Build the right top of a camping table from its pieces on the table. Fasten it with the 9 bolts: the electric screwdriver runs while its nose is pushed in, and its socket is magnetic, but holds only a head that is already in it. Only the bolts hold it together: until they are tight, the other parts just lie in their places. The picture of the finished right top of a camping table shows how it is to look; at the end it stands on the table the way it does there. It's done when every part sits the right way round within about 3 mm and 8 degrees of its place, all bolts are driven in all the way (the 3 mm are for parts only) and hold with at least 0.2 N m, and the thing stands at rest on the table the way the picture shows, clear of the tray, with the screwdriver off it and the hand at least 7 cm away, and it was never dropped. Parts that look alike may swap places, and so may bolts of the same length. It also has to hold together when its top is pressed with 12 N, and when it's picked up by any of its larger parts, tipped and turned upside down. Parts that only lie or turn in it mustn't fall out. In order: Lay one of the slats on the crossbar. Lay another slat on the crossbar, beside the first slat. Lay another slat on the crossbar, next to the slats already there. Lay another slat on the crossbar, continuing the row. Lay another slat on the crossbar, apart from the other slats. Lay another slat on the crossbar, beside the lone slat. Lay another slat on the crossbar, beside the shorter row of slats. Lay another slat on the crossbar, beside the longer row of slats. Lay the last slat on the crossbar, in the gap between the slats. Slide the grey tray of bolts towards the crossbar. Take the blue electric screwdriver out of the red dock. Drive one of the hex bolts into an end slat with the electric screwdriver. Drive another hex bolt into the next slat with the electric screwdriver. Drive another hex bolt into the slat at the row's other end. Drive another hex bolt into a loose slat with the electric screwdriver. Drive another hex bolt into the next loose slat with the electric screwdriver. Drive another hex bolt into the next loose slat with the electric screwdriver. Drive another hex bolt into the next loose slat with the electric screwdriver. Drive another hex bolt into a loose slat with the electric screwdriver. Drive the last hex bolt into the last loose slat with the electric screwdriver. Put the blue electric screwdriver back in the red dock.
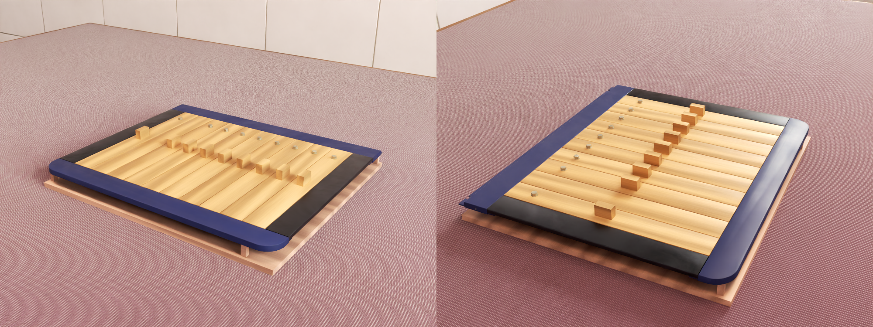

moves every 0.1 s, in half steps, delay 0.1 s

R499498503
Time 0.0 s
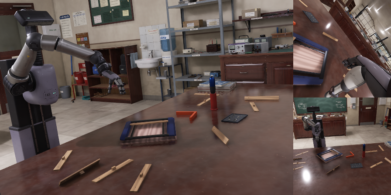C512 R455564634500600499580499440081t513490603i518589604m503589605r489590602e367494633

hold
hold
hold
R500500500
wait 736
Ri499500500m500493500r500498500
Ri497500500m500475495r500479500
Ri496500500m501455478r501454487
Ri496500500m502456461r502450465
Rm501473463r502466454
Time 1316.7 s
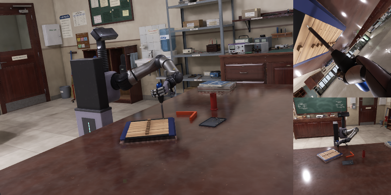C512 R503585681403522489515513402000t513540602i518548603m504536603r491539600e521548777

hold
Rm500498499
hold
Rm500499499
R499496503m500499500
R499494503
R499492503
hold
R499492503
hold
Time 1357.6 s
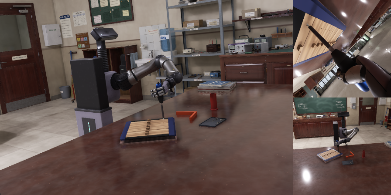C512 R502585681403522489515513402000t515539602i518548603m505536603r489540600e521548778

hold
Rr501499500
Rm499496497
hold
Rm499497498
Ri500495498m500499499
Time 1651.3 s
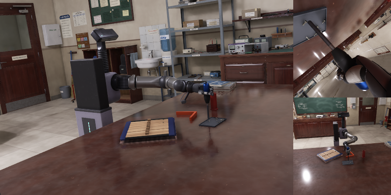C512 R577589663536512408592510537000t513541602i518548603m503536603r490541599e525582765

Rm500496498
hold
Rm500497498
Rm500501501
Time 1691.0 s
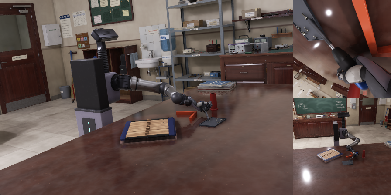C512 R583614707596477485526595519000t513541602i518549603m504537604r490545601e523597785

Rm500495497
Rm500496498
Rm501500500
hold
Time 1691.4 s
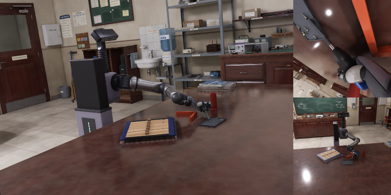C512 R583614707596477485526595519000t513541602i518549603m503536603r490545601e523597785

hold
Rm501497498
Rm500496497
Rt499508496m500495497
Rm500496498
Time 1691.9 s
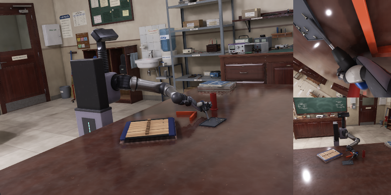C512 R583614707596477485526595519000t514541602i518549603m504537603r490545601e523597785

Rm501500501
hold
Rt500507497
Rm501496498
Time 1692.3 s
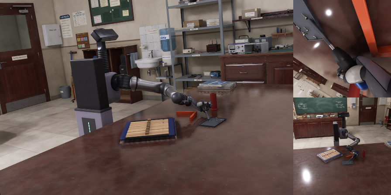C512 R583614707596477485526595519000t513542602i518549603m504537604r490545601e523597785

Rt499507497m500495497
Rm500494496
Rt498508497m500493495
Rm500494496
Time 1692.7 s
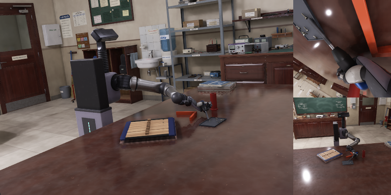C512 R583614707596477485526595519000t514541602i518549603m505536603r490545601e523597785

Rm500498499
Rm500501501
hold
Rm500499500
Rm500498499
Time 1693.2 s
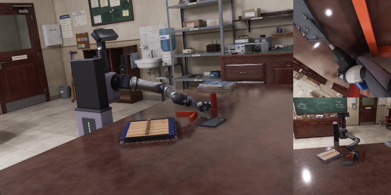C512 R583614707596477485526595519000t513541602i518549603m503536603r490545601e523597785

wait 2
Rm501500500
hold
Rm500499500
Rm500496498
hold
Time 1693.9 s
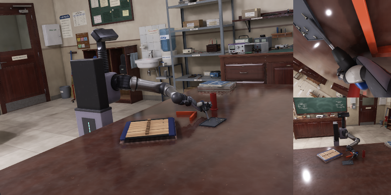C512 R583614707596477485526595519000t513541602i518549603m504536603r490545601e523597785

Rm500499500
Rm500501501
hold
Rm501500500
Rm501499500
Rm501498499
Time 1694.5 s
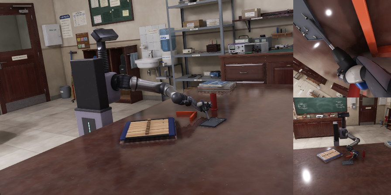C512 R583614707596477485526595519000t513541602i518549603m504537604r490545601e523597785

R500494500502498499500m500496498
R500492500m500495497
R500492500m500496498
Rm500499500
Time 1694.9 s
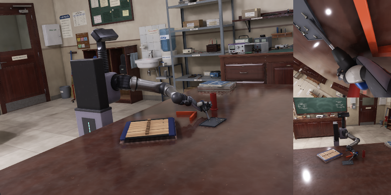C512 R584613707596476485526594520000t513541602i518549603m504536603r490545601e523596785

R497496499m500498499
R499498498501500502500m501500501
Rm501500500
Rm501499499
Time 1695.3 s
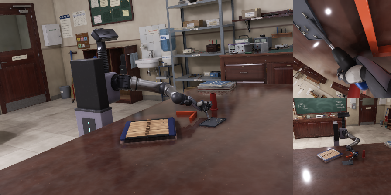C512 R584613707596477485526594520000t513541602i518549603m504536604r490545601e523596784

R498496501500500500500m500496497
Rm500495497
Rm500497498
Rm500500501
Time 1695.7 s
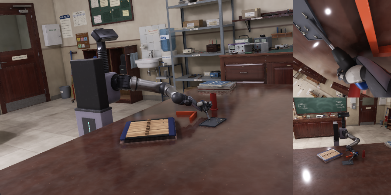C512 R584613707596477485526594521000t513541602i518549603m504536603r490545601e523596784

Rm500498499
Rm501499500
hold
hold
Rm500496498
